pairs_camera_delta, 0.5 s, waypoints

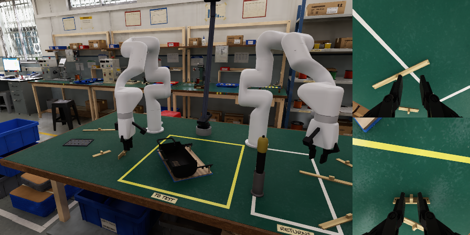R -249 140 1110, 2 95 31, -24 30 -92, 24. L 578 154 876, 2 95 31, -48 -26 84, 34. Camera 530, -2 -95 -30

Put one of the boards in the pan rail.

R: position x=-1 y=+4 z=+2 | L: position x=+68 y=+42 z=+1 rotation rx=-0.7 ry=-27.0 rz=-8.5
